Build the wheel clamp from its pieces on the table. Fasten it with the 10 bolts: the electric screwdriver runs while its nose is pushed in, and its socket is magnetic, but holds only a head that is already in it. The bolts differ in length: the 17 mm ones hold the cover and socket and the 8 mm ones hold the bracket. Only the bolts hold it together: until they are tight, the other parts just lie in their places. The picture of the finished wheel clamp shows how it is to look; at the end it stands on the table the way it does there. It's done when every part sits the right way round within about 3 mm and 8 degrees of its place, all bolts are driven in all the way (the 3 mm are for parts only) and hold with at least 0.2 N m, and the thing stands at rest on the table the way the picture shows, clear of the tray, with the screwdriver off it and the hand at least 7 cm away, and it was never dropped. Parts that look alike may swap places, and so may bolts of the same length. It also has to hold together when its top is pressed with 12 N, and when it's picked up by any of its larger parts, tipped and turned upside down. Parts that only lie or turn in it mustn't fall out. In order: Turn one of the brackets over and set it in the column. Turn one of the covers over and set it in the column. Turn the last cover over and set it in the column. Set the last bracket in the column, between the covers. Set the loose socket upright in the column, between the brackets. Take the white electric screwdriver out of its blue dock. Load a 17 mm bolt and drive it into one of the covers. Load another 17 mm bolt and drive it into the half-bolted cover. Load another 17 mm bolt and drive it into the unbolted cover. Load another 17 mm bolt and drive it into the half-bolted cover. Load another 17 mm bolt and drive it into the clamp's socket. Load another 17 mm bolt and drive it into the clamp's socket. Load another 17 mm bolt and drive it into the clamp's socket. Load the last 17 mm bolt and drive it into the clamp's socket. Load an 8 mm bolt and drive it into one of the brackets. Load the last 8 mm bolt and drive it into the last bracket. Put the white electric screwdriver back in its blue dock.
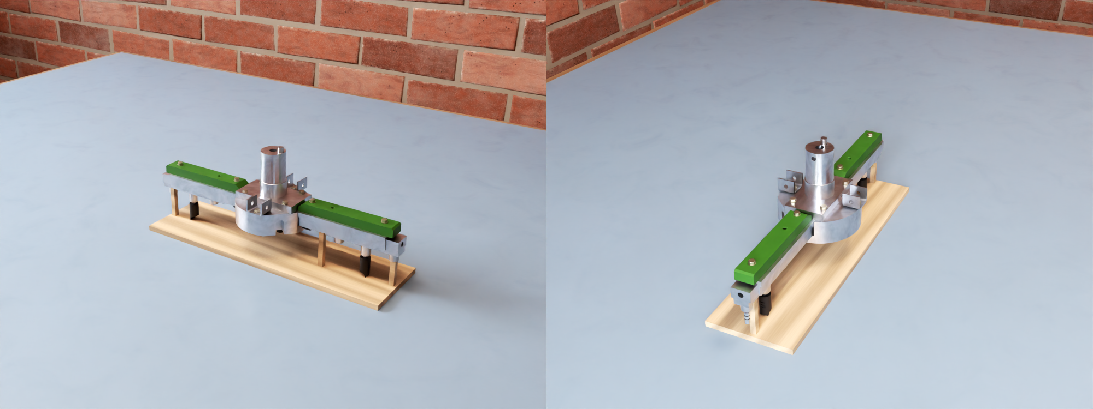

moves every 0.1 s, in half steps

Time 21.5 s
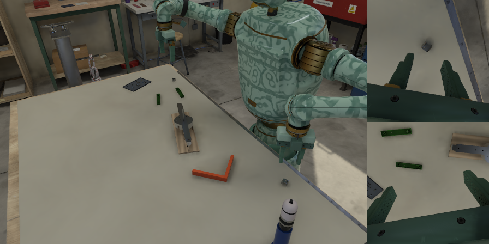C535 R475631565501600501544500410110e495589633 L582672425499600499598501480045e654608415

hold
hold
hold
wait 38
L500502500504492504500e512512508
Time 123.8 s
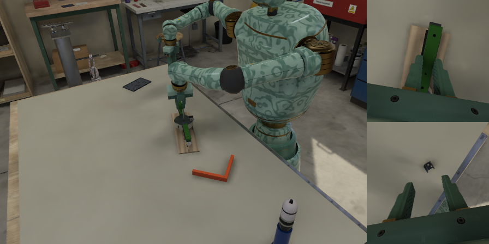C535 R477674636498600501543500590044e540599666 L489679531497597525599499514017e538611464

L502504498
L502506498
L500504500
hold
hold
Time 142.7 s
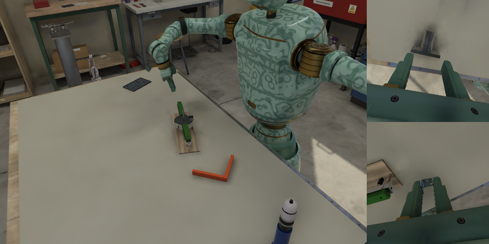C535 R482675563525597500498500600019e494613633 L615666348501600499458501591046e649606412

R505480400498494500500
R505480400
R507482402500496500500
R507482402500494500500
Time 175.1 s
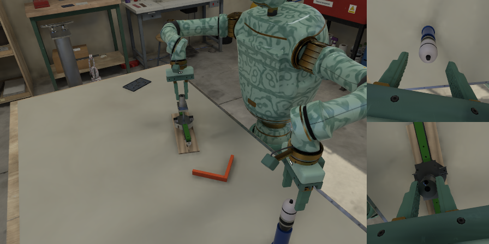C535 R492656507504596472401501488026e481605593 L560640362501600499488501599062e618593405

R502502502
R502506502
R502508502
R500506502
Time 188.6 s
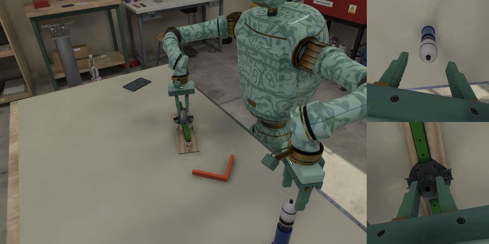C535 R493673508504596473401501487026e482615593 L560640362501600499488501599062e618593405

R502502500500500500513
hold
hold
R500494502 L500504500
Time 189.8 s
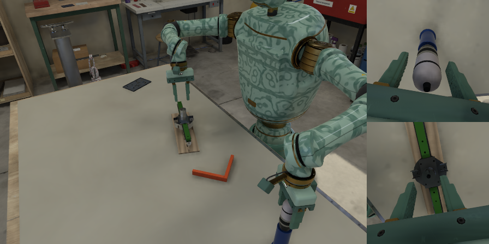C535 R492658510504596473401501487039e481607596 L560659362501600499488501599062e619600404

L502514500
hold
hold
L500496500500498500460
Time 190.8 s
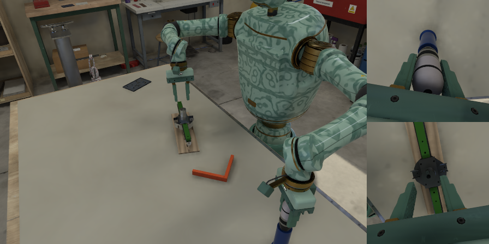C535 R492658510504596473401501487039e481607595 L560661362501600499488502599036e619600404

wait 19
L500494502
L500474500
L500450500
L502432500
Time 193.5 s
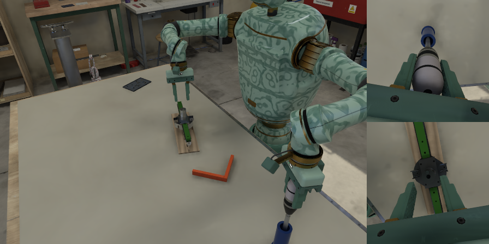C535 R492658510504596473401501487039e481607595 L560640362501600499488501599036e619594405

L500424502
L500426502
L500430502
L500442500
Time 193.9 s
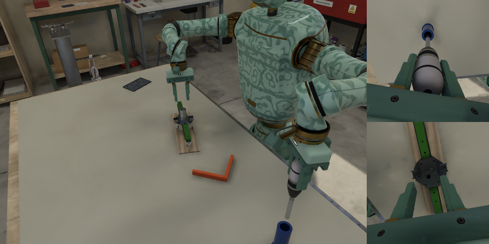C535 R492658510504596473401501487039e481607595 L560625362501600499488501599036e616587405

L500458500
L502478500
hold
L500496502
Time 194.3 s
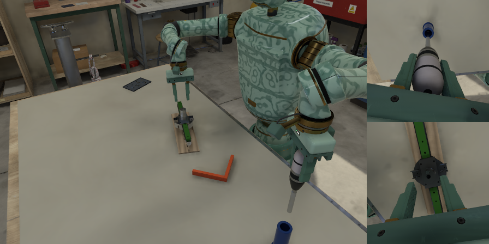C535 R492658510504596473401501487039e481607595 L560620362501600499488501599036e615585406

hold
hold
hold
hold
hold
hold
hold
hold
L502496502
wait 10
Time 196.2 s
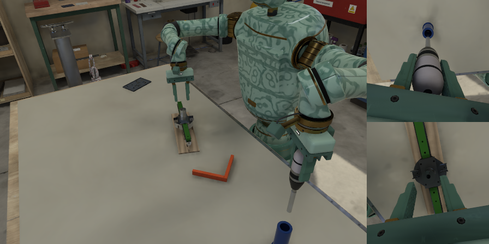C535 R492658510504596473401501487039e481607595 L560620362501600499488501599036e615585406

B500497500
B500488500
B500476500
B500464500
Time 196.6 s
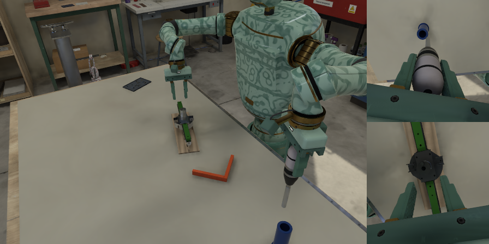C535 R489658516504596473401501487039e479607600 L557620368501600499488501599036e612585411

B500453500
B500446500
B500441500
B500439500
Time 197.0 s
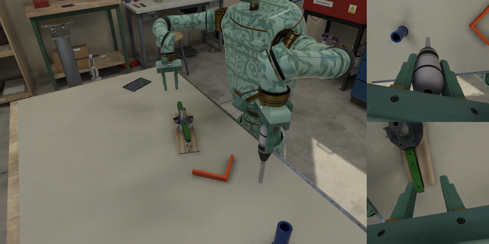C535 R478658538504596473401501487039e469607621 L546620390501600499488501599036e602585431

B500440500
B500444500
B500450500
B500460500
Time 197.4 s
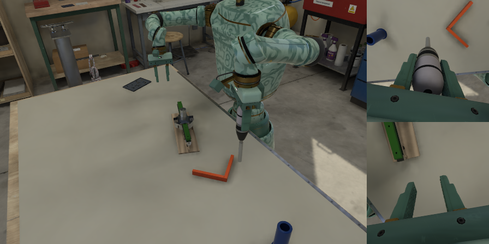C535 R468658559505596472401501487039e458607642 L536620411501600499488501599036e591585453

B500472499
B500484499
hold
hold
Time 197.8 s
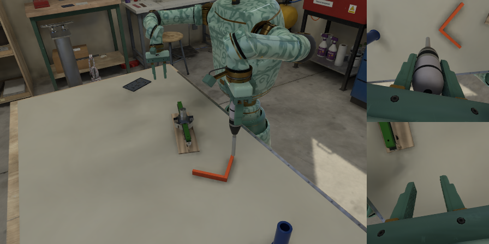C535 R465658564504596473401501487039e455607650 L533620416501600499488501599036e587585460

hold
hold
hold
hold
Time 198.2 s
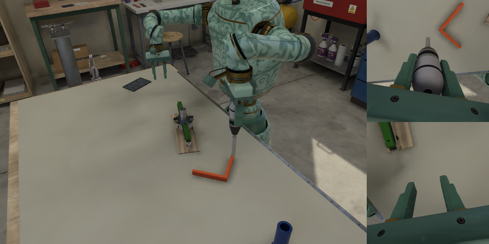C535 R465658564504596473401501487039e455607650 L533620416501600499488501599036e587585460

hold
hold
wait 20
R496500506500502500500
R483506522502506500500
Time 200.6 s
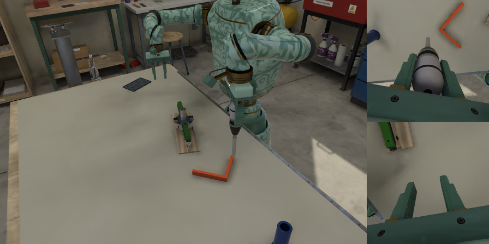C535 R465658564504596473401501488039e455607650 L533620416501600499488501599036e587585460

R469514539506510500500
R454522559508514498500
R444526570508518498500
R438528576510522500500
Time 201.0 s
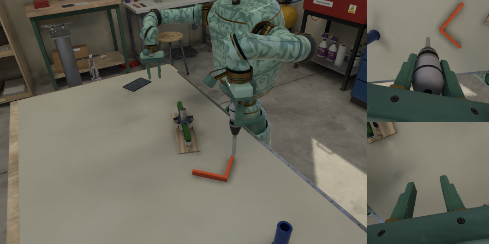C535 R456663576503597477400502498039e456607659 L533620416501600499488501599036e587585460

R436528578512522500540
R438528578512520498540
R436528578510520498540
R438528576510522500524
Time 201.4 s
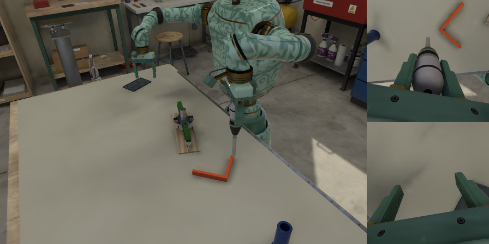C535 R442669593501599485401503514085e459608670 L533620416501600499488501599036e588585460

R440528576510522500500
R438528576512520500500
R438528574512520500500
R440528572510520500500
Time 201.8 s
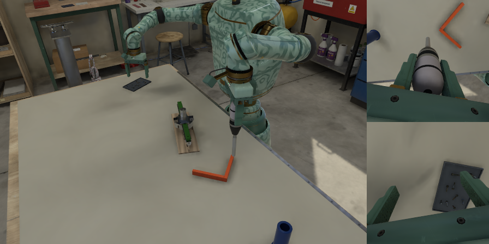C535 R428676609499600493405502530100e461609675 L533620416501600499488501599036e588585460

R446524568508518500500
R458516553508514500500
R473510533506510500500
R488504516
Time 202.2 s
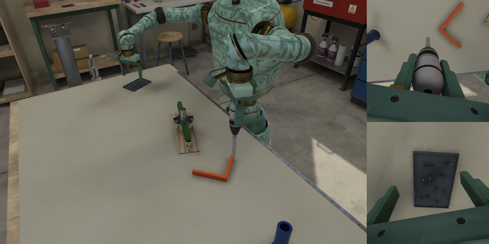C535 R419680621500600498408501540100e462610677 L533620416501600499488501599036e588585460

hold
hold
hold
hold
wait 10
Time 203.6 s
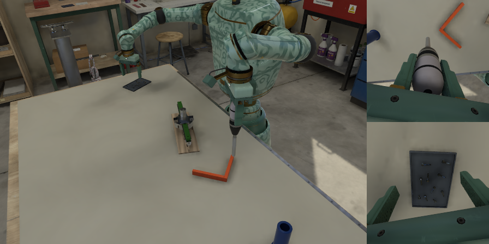C535 R419680621499600499409500541100e462610677 L533620416501600499488501599036e587585460

hold
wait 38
R504504508502508498500
R510508516504520496500
R513514526506534494500
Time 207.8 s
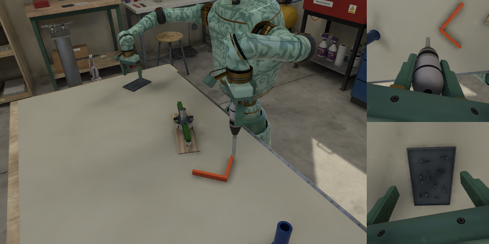C535 R420681623501600501413501550100e462610677 L533620416501600499488501599036e587585460

R517520534510544492460
R521524541510548492460
R521522541510548492460
R519526537510544492460
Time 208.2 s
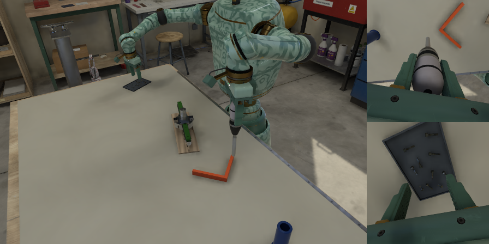C535 R424686631509599506436501577042e463612680 L533620416501600499488501599036e587585460

R515532528508536492460
R509536518506522494483
R504532508502510498500
R502522502
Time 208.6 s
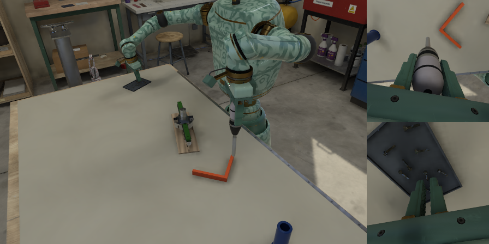C535 R426694635513599508449500586009e464615680 L533620416501600499488501599036e587585460

hold
hold
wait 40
R502500502
R502506502
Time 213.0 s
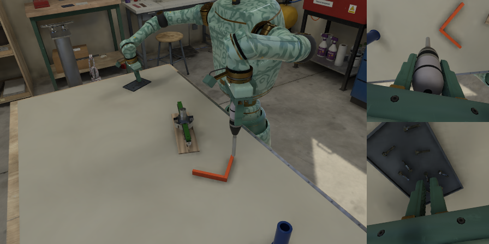C535 R426694634513599508448500586009e464616680 L533620416501600499488501599036e587585460

R500512500
R500514500
R500512502
hold
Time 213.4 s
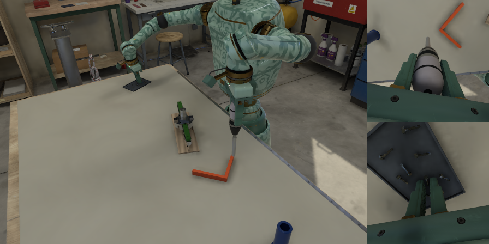C535 R426697634513599508448500586009e464617679 L533620416501600499488501599036e587585460

hold
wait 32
R502502502500502500503
R502502502500502500503
R502504500500500500495
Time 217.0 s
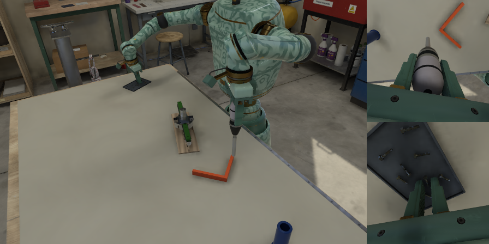C535 R426697634513599508449500586012e464617679 L533620416501600499488501599036e587585460

hold
hold
hold
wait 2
R502502502500500498495
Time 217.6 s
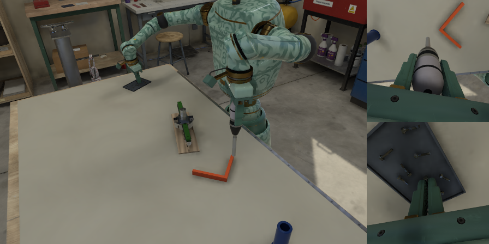C535 R426697634513599508449500586004e464617679 L533620416501600499488501599036e587585460

hold
hold
hold
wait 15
R500496502 L498496508
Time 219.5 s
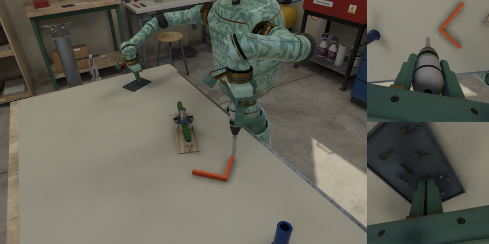C535 R426697634513599508449500586002e464617679 L533620416501600499488501599036e587585460

R502478500 L487496524
R504458490494494500500 L475496545
R515452462480482495500 L464498567
R528458437468470489500 L456500581
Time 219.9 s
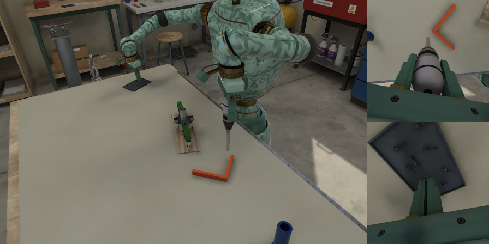C535 R428690631514599502444506582002e464615681 L528620425501600498488502599036e588585460

R536470417458462487500 L452500587
R541478407450458489500 L451500591
R541480405448458493500 L451498591
R541478405446458496500 L451498591
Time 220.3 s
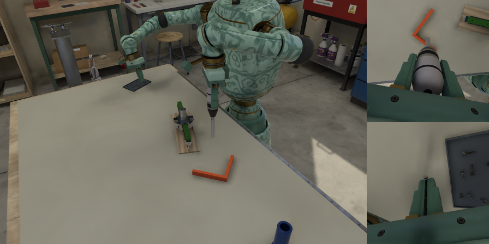C535 R436684611525594476424535555002e464617680 L517620444501600498488502599036e585586460

R541478403444460498500 L451498591
R541478403442462502500 L451498591
R541478405442464506500 L449498591
R541478407442466510500 L449500591
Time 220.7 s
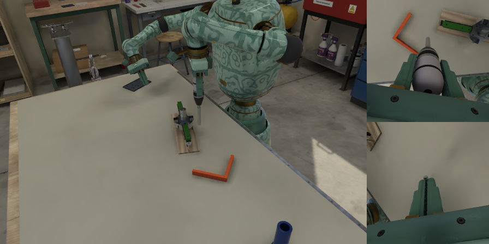C535 R444680590535578449413547513002e464623677 L507621464502600498488502599036e576585461

R541476407440470514500 L449500591
R539474407440472516500 L449500591
R539472407437476518500 L449500591
R537472407437480520500e511550468 L451500589
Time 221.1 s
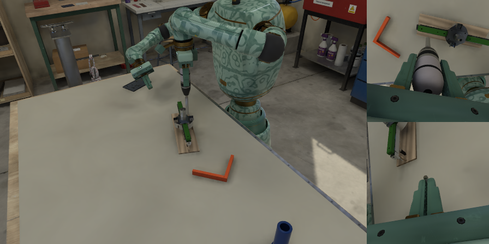C535 R452674570541555427409533474002e466633671 L496621483502600499488502599036e563584464

R537474411439482522500 L451500589
R532478423445486522500 L449498589
R526484441458492517500 L449500589
R517488462472496511500 L447498591
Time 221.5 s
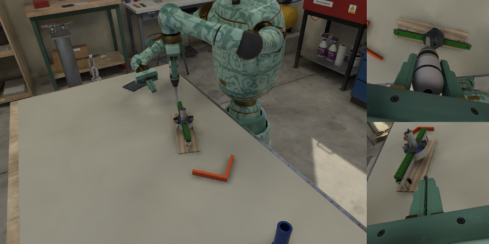C535 R459670552543531415410505456002e468644663 L485622502502600499488502599036e547584471

R511494482 L449498591
L451500589
L452500587
L456500579
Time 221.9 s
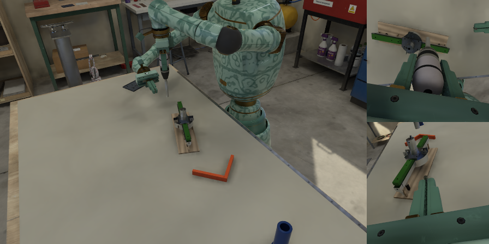C535 R460669550543527414410501456002e469646662 L474622522502600499488502599036e533583483

L466498561
L479498539
L491498518
hold
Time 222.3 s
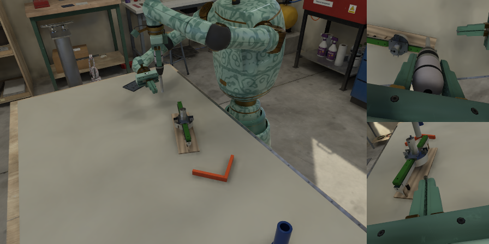C535 R460669550543527414410501456002e469646662 L469623531502600499488501599036e527583490

hold
hold
L500496502
hold
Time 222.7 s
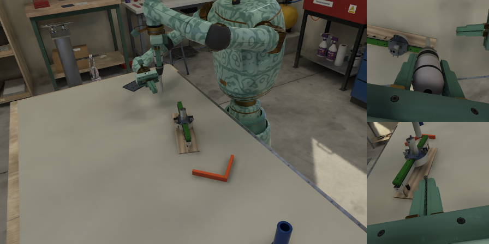C535 R460669550543527414410501456002e469646662 L469623531502600499488501599036e526583490

hold
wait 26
L494496516
L483496538
L470494563
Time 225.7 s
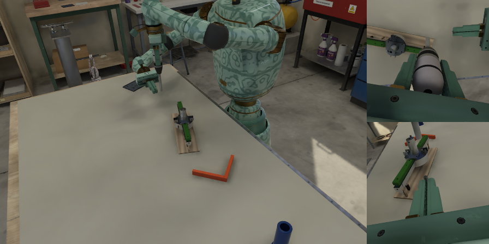C535 R460669550543527414410501456002e469646662 L467623535502600499488501599036e524583493

L462492581
L464492577e462502571
Re500502500 L472494557
L485496532502500502500
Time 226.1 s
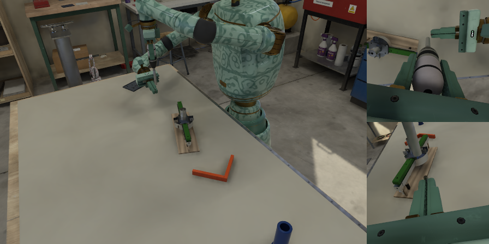C535 R459669550543527414410501456002e469647662 L459622550502600499488502599036e516582508

L498492512
hold
hold
hold
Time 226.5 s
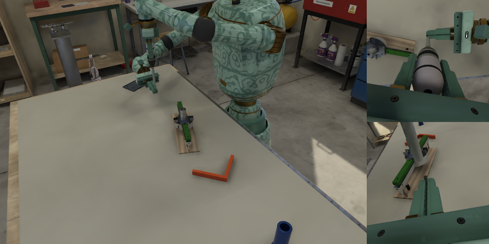C535 R460669550543527414410501456002e469646662 L459622551501600500488501599036e516582509

hold
hold
hold
hold
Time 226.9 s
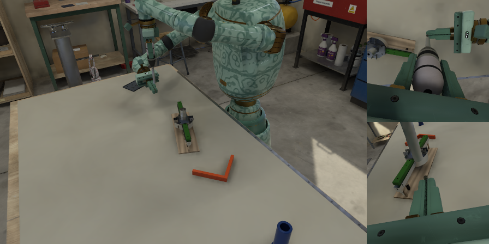C535 R460669550543527414410501456002e469646662 L459622551501600500488501599036e516582509

hold
hold
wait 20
R502486502
R502470504
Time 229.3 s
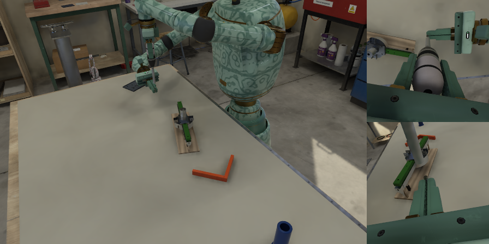C535 R460667550543527414410501456002e469645662 L459622551501600500488501599036e516582509

R502466504
R502472502
R502482500
R500490500
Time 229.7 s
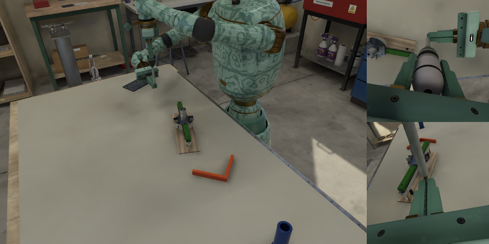C535 R460662550543527414410501456002e468643664 L459622551501600500488501599036e516582509

hold
hold
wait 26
R502496500
R502494500
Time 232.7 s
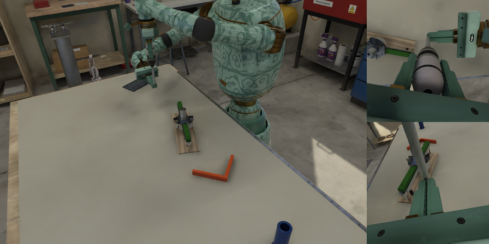C535 R460662550543527414410501456002e468643663 L459622551501600500488501599036e516582509

R502494502
R502494502
R502494500
hold
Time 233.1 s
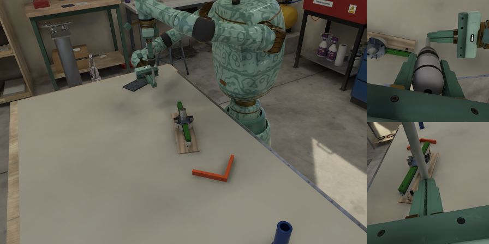C535 R460661551543527414410501456002e468642664 L459621551501600500488500599036e516582509

hold
R502498500498500500500
hold
hold
R502498502
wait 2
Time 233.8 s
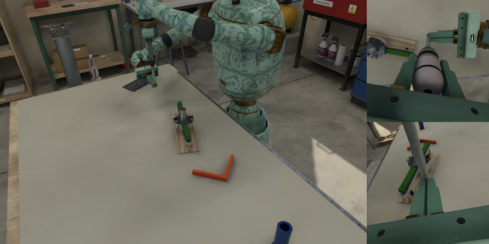C535 R460661551543527413410500456002e468643664 L459621551501600500488500599036e516582509

hold
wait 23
L502498500498496500500
L502498500498482500500
L500498500498468500500
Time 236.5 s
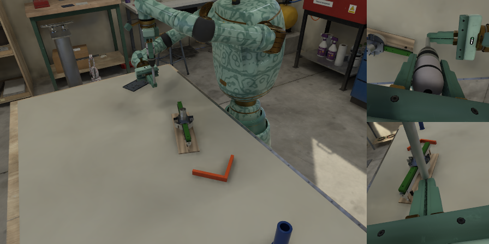C535 R460661551543527414410500456002e468643664 L459621552502600500479500598036e516582510

L500498500500464500500
L502498500500464500500
L502498500498464500500
L502498500498462500500e496512500
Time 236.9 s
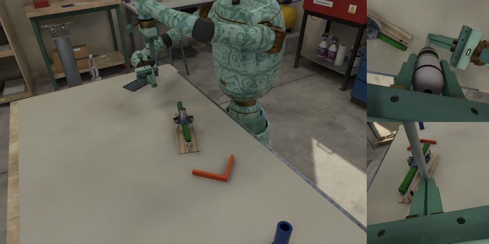C535 R460661551543527413410500456002e468643664 L459621552502600500453501588036e516583510

Re498498500 L502498500498462500500
L500498498500468500500
hold
L504502500498496500500
